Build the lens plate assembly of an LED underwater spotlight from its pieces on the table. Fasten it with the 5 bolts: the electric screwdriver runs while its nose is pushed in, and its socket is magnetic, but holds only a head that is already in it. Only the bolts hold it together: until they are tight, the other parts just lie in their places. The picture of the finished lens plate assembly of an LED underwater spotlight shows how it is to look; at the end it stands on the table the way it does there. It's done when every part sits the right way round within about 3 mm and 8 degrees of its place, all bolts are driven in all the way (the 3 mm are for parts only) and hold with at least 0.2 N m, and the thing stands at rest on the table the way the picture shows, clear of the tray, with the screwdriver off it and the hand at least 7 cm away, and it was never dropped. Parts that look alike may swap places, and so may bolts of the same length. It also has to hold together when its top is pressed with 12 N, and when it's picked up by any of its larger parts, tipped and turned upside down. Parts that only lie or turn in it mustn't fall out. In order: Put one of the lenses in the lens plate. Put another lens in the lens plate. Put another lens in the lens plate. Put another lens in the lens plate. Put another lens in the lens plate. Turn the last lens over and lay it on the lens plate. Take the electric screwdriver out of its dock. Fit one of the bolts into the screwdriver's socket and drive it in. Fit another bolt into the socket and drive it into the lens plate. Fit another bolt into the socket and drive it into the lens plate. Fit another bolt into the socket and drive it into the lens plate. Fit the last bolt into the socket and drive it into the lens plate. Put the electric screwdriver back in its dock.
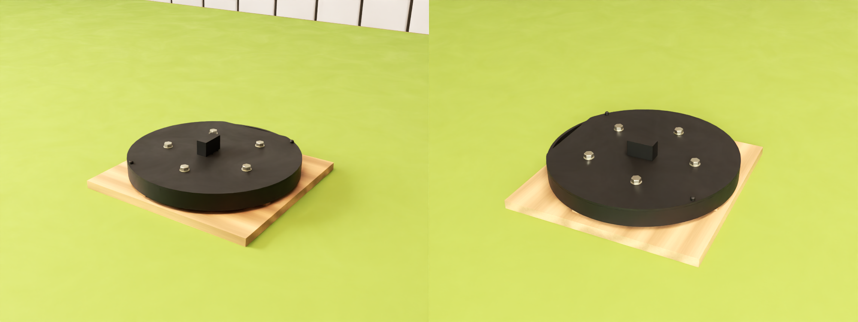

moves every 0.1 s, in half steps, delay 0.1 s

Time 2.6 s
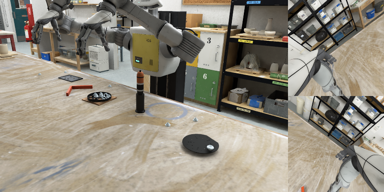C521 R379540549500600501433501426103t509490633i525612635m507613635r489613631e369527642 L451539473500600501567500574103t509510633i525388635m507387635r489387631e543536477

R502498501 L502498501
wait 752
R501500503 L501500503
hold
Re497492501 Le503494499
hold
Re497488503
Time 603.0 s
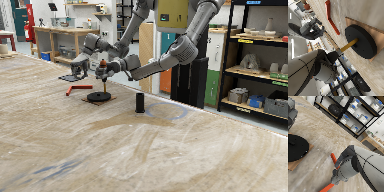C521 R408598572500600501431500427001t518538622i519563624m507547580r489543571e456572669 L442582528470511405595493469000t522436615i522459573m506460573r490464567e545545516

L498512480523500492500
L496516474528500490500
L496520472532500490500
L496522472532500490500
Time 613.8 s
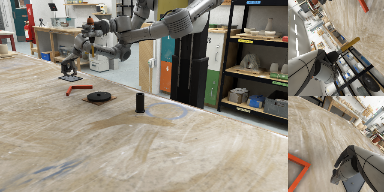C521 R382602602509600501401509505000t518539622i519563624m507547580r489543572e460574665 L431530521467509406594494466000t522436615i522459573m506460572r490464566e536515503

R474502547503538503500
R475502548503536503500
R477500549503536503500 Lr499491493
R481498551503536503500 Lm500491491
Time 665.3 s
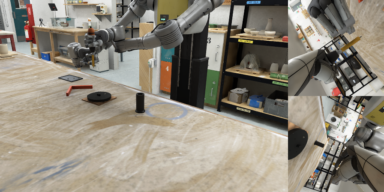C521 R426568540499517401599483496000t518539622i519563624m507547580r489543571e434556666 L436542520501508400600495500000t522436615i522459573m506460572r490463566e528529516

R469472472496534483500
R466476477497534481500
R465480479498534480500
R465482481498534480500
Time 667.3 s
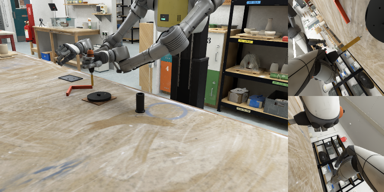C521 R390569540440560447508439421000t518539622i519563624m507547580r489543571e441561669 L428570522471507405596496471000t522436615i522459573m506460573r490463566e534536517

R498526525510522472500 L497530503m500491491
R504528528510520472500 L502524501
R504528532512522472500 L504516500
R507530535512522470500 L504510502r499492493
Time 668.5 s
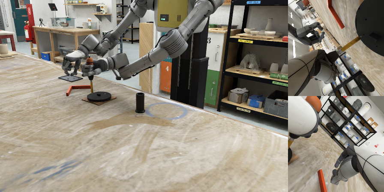C521 R398591562477596486443475421000t518539622i519563624m507547580r489543571e438557676 L427578523471507405595495470000t522436615i522459573m506460572r490463566e534539520

R530518532513510479500
R528514527512508481500
R525512523510508482500
R523510518508506486500
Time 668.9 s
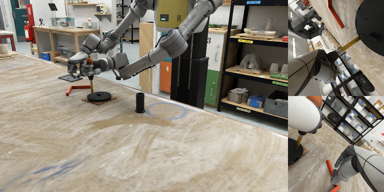C521 R405595568491599496435490424000t518539622i519563624m507547580r489543571e438557678 L427578523471507405595495470000t522436615i522459573m506460572r490463566e534539520

R519508517506506490500 Lm499491491
R514506512506504492500e494496500
R511504511505504493500
R508502508502502494500
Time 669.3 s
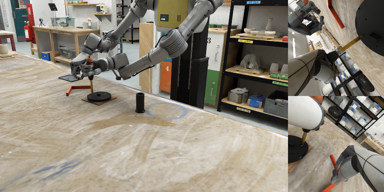C521 R408597572498600500432499427000t518539622i519563624m507547580r489543571e438557679 L427578523471507405595495470000t522436615i522459573m505460572r490463566e534539520

hold
Lm500491491
hold
hold
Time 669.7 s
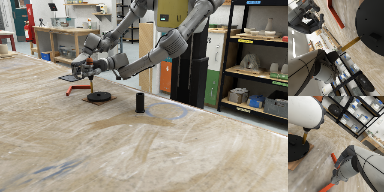C521 R409598572500600501431501427000t518539622i519563624m507547580r489543571e438557679 L427578523471507405595495470000t522436615i522459573m505460572r490463566e534539520

Lr499492492
Lm501491491
hold
hold
Li500492488
hold
hold
Lr499492493
hold
Lm500490492
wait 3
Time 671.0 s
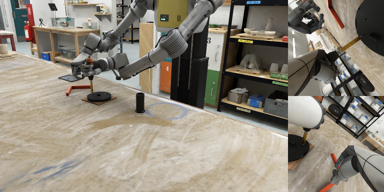C521 R409598572500600501431500427000t518539622i519563624m507547580r489543571e438557679 L427578523471507405595495470000t522436615i521459573m506460573r490463566e534539520

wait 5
Li501492487
hold
hold
Lm499491491
hold
Lr500492493
hold
Lm500491491
hold
hold
hold
hold
Lm501491491
hold
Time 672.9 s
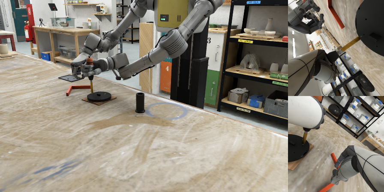C521 R409598572500600501431500427000t518539622i519563624m507547580r489543571e438557679 L427578523471507405595495470000t522436615i522459573m506460572r490463566e534539520

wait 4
Lr499492493
hold
hold
hold
Lm500490492
hold
hold
hold
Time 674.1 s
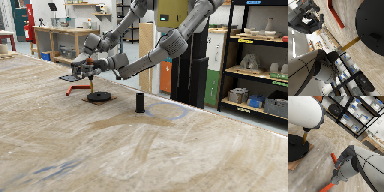C521 R409598572500600501431500427000t518539622i519563624m507547580r489543571e438557679 L427578523471507405595495470000t522436615i522459573m505460572r490463566e534539520

hold
Lm499491491
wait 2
L502500501
L504502502
L504504502
L504502502m500491491
L504502502
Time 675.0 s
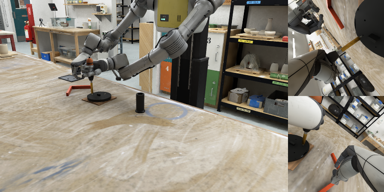C521 R409598572500600501431500427000t518539622i519563624m507547580r489543571e438557679 L427579523471507405595495470000t522436615i522459573m505460572r490463566e534540520

L504502502
L504502500
Lm501491491
L504500500
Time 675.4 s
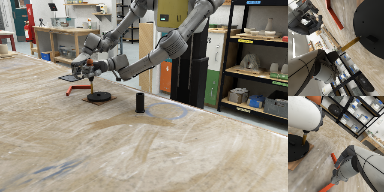C521 R409598572500600501431500427000t518539622i519563624m507547580r489543571e438557679 L427580523471507405595495470000t522436615i522459573m506460572r490463566e534540520

hold
L504498502
hold
L502496501
L500496500
Lm500490492
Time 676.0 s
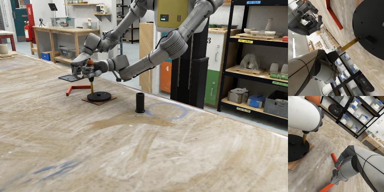C521 R409598572500600501431500427000t518539622i519563624m507547580r489543571e438557679 L427580523471507405595495470000t522436615i522459573m506460572r490463566e534540521

L503498499
hold
L504496500
L506496500
L504498502
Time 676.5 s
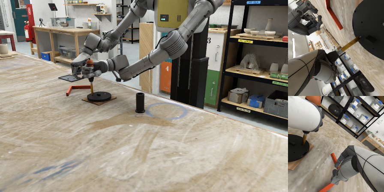C521 R409598572500600501431501427000t518539622i519563624m507547580r489543571e438557679 L427580523470507405595495470000t522436615i522459573m506460573r490463566e534540520

hold
hold
L504498502r499492493
L504500502
hold
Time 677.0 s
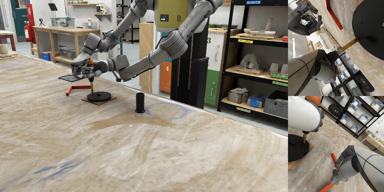C521 R409598572500600501431500427000t518539622i519563624m507547580r489543571e438557679 L427580523471507405595495470000t522436615i522459573m506460573r490463566e534541521

L502498501
Lm499491491
hold
hold
hold
Lm500491491
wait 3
L503500499
L503504499m501491491
L504508502e494498504
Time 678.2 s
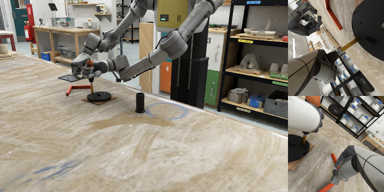C521 R409597572500600501431500427000t518539622i519563624m507547580r489543571e438557679 L427581523471507405595495470000t522436615i522459573m505460572r490463566e534541521

L504508502
L504508502
L504508502
L504508502
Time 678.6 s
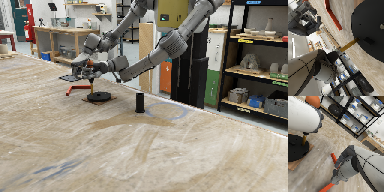C521 R409598572500600501431500427000t518539622i519563624m507547580r489543571e438557679 L427582523471508405595495470000t522436615i522459573m506460572r490463566e534540521

L504508502
L504508502
hold
L504510502
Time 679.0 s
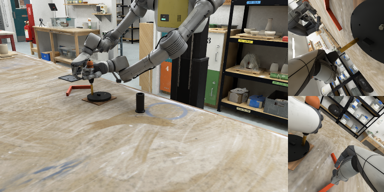C521 R409597572500600501431500427000t518539622i519563624m507547580r489543571e438557679 L427582523471508405595496470000t522436615i522459573m506460572r490463566e534541521

hold
hold
hold
Lm500490492
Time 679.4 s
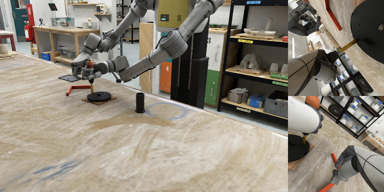C521 R409597572500600501431500427000t518539622i519563624m507547580r489543571e438557679 L427582523470509405595496470000t522436615i522459573m506460572r490463566e534541521

L505510504
hold
hold
hold
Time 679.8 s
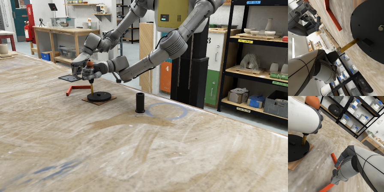C521 R409597572500600500431500427000t518539622i519563624m507547580r489543571e438557679 L427582523471509405595496470000t522436615i521459573m506460572r490463566e534541521

Lr500492493
hold
hold
hold
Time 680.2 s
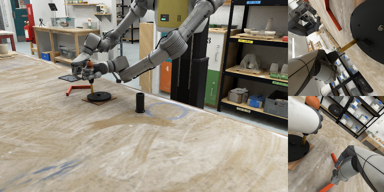C521 R409597572500600501431500427000t518539622i519563624m507547580r489543571e438557679 L427583523470509405595496470000t522436615i522459573m506460572r490463566e534541521

hold
Lm500491491
hold
hold
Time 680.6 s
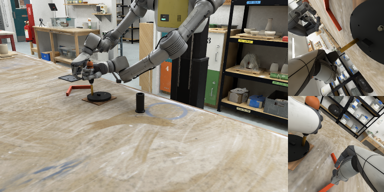C521 R409597572500600501431500427000t518539622i519563624m507547580r489543571e438557679 L427583523470509405595496470000t522436615i522459573m506460572r490463566e534541521

hold
hold
hold
hold
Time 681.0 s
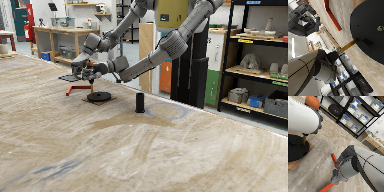C521 R409597572500600501431500427000t518539622i519563624m507547580r489543571e438557679 L427583523471509405595495470000t522436615i522459573m506460572r490463566e534541521

hold
hold
hold
hold
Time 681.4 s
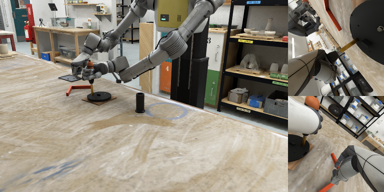C521 R409597572500600501431500427000t518539622i519563624m507547580r489543571e438557679 L427583523471508405595495470000t522436615i522459573m506460572r490463566e534541521

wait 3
Lm501490492
L504506502i501492488
L504502502
L504500502
L503498499500500500500r499491494
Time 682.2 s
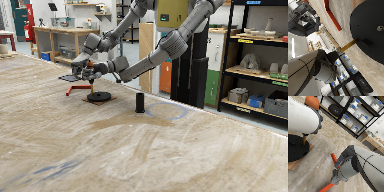C521 R409597572500600501431500427000t518539622i519563624m507547580r489543571e438557679 L427582523470508405595495470000t522436615i522459573m506460572r490463566e534541521

L502496496503500499500
L500502489512500496500
L497508481522500494500
L495514476527500492500
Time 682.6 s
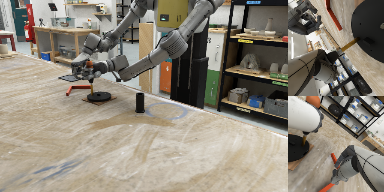C521 R409597572500600501431500427000t518539622i519563624m507547580r489543571e438557679 L426583521471515406595495470000t522436615i522459573m506460572r490463566e535540519

L494518474530500491500
L494520474532500490500m500490492r499492493
L494522474534500491500e504486484
L493520475532500492500
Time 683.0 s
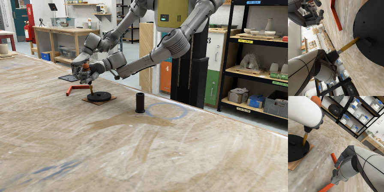C521 R409597572500600500431500427000t518539622i519563624m507547580r489543571e438557679 L424588515473537411595495469000t522436615i522459573m506460573r490463566e536538516

L493516480529502493500
L496504488519502495500m500491491
L500488496509500499500
L504470502499498502500
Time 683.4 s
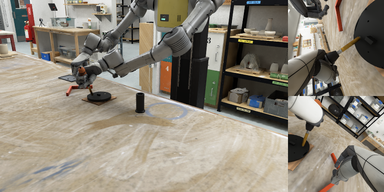C521 R409598572500600501431501427000t518539622i519563624m507547580r489543571e438557679 L423591512475553419595496468000t522436615i522459573m506460573r490463566e537535513

L507460505495498502500
L507450509488500504500e495482491
L507442514482500508500
L509438519477500508500r500492492
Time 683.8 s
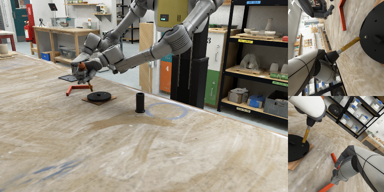C521 R409597572500600501431501427000t518539622i519563624m507547580r489543571e438557679 L423583513474547416595496468000t522436615i522459573m506460572r490463566e537532511

L510442522475500509500
L510448524473500508500e485488505
L510456522475498507500
L508464516482498506500i500492487m499491491
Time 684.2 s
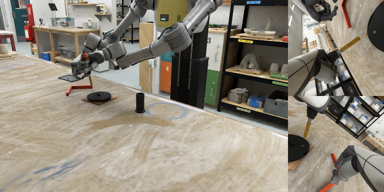C521 R409597572500600501431500427000t518539622i519563624m507547580r489543571e438556679 L425571517471529409595496468000t522436615i522459573m506460572r490463566e535530512

L506476511488498504500
hold
L504494502r499492493
hold
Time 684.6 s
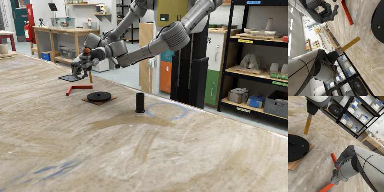C521 R409598572500600501431501427000t518539622i519563624m507547580r489543571e438557679 L426567519471521407595496470000t522436615i521459573m505460572r490463566e534530512

hold
hold
Lm500490491
Li501492487
hold
hold
Lm501490492
hold
hold
hold
hold
hold
Lm500491491
hold
hold
hold
hold
hold
Lm499491491
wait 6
Lm500490492
hold
hold
hold
